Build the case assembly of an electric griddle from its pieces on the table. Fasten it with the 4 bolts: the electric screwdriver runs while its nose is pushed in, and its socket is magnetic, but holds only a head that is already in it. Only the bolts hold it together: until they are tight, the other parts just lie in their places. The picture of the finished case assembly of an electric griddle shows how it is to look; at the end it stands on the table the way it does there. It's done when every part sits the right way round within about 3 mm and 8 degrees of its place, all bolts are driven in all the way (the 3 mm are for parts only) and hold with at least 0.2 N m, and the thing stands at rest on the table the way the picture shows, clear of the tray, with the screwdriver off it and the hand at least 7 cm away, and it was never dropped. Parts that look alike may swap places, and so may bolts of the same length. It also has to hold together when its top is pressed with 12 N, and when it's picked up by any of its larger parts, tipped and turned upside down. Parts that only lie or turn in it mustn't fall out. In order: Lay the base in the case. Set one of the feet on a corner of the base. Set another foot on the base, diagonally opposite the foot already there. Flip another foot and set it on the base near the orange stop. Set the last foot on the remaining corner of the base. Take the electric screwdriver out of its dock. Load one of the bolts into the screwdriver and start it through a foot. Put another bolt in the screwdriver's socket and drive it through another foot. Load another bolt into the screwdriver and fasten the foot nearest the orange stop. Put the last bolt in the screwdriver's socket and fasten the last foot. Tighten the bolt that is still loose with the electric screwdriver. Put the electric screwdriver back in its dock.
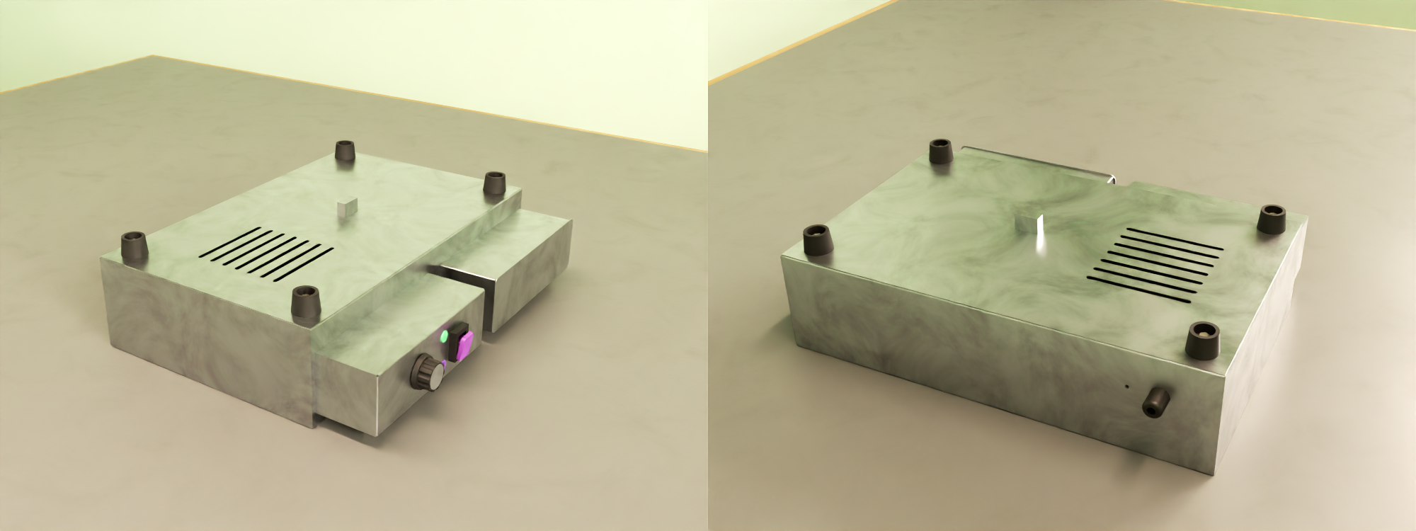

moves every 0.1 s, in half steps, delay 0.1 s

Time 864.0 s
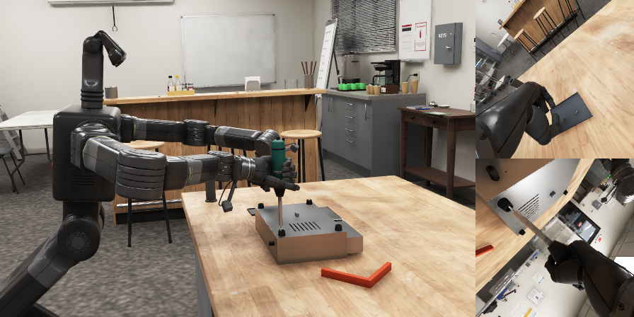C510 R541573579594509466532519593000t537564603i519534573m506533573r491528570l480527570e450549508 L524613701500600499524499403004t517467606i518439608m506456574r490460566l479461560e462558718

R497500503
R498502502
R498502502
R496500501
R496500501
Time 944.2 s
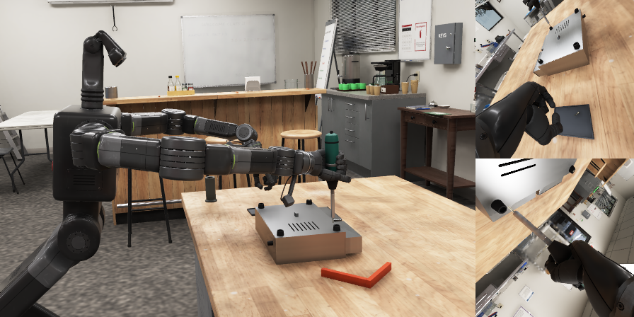C510 R578571589598509483515518597000t537565602i519534573m506532573r491528570l480527569e470545525 L521612704500600500437500578004t518467606i518439608m506457574r490460566l479461559e437551752

hold
Rm499512482
hold
Rt497508495
hold
Rm500512482
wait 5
Rt496508495
hold
hold
hold
Rl497513479
hold
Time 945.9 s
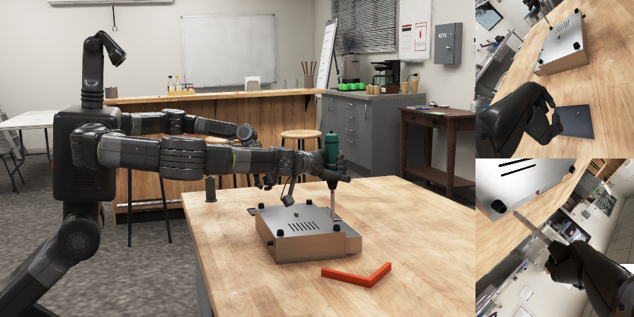C510 R578571589598509483515518597000t537565601i519534573m505532573r491528570l479527569e470545525 L521612704500600500437500578004t518467606i518439608m506457574r490460566l479461559e437551752

hold
Rm500512482
hold
hold
hold
Rl498514478
hold
hold
hold
Rt497508495
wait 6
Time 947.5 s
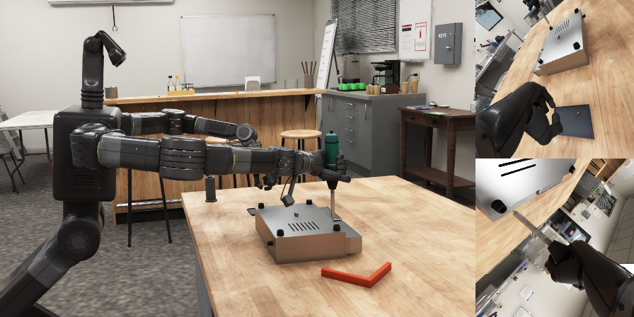C510 R578571589598509483515518597000t537565601i519534573m505532573r491528570l480527569e470545525 L521612704500600500437500578004t518467606i518439608m506457574r490460566l479461559e437551752

hold
hold
hold
hold
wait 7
Rt498508495
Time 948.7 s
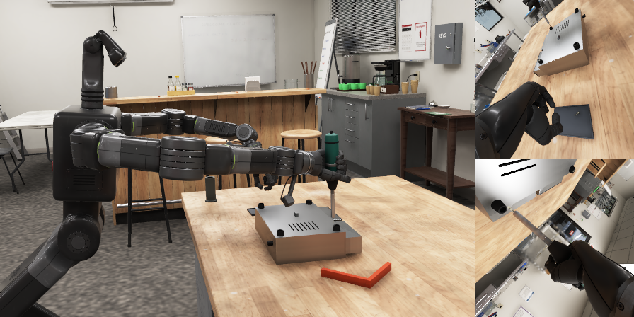C510 R578571589598509483515518597000t537565601i519534573m505532573r491528570l480527569e470545525 L521612704500600500437500578004t518467606i518439608m506457574r490460566l479461559e437551752

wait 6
Rt497508495
hold
hold
R500496500
R503494497
R505498497
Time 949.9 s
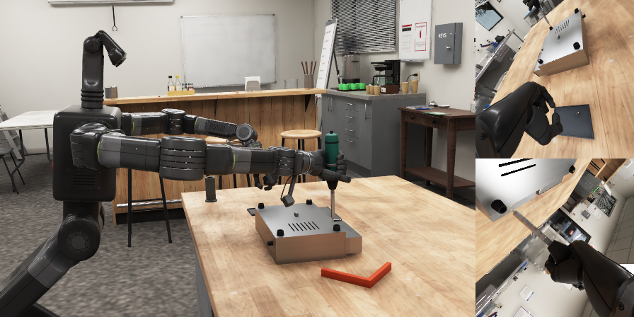C510 R578571589598509483515518597000t537565601i519534573m505532573r491528570l480527569e470545525 L521612704500600500437500578004t518467606i518439608m506457574r490460566l479461559e437551752

R505502495
R503506495
R499506496t496508495
hold
hold
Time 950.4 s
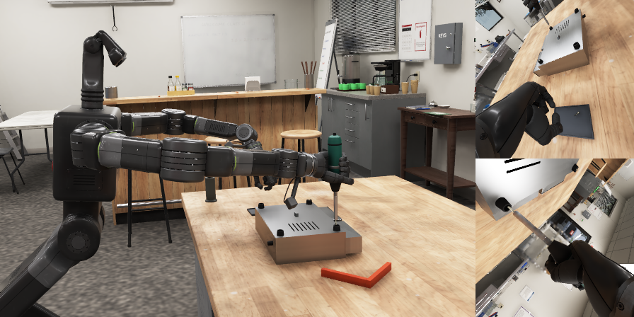C510 R580572588598509483515518597000t537565601i519534573m505532573r491528570l480527569e470547525 L521612704500600500437500578004t518467606i518439608m506457574r490460566l479461559e437551752

hold
hold
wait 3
R496498501
R496500501l497513479
R498502500
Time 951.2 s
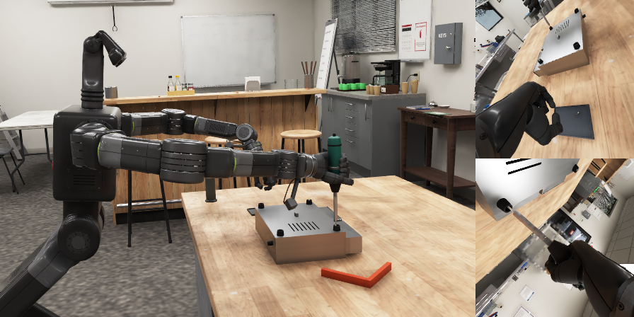C510 R579573588598509483515518597000t536566601i519534573m505532573r491528570l480527569e470547525 L521612704500600500437500578004t518467606i518439608m506457574r490460566l479461559e437551752

R498502500
R498502500
R496500501t497508495
R496500501
R498496500
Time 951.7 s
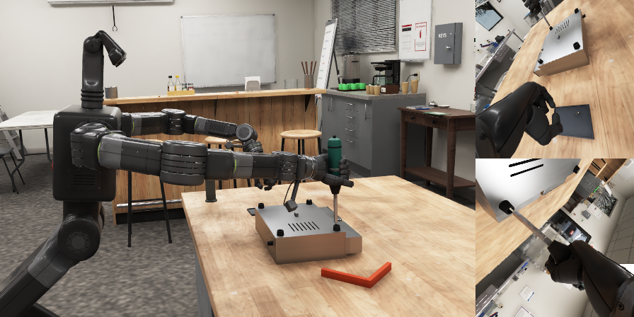C510 R579574588598509483515518597000t537566601i519534573m505532573r491528570l479527569e470548525 L521612704500600500437500578004t518467606i518439608m506457574r490460566l479461559e437551752

R498496500l498514478
hold
hold
hold
Rr499514480
